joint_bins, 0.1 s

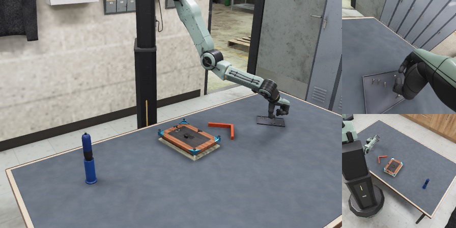R joints 43 27 56 42 -75 -79, 593 -275 22, 5 9 -99, 87 49 9, 6, tips 22 38 129, 24 74 131, 8 52 90, -14 48 79. Torso joints 708. Base. Camera -108 -1847 836, 7 89 -44, 100 -7 1

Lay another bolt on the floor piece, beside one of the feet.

128 129 123 129 131 125 14 128 128 128 128 128 128 128 128 128 128 128 128 128 128 128 128
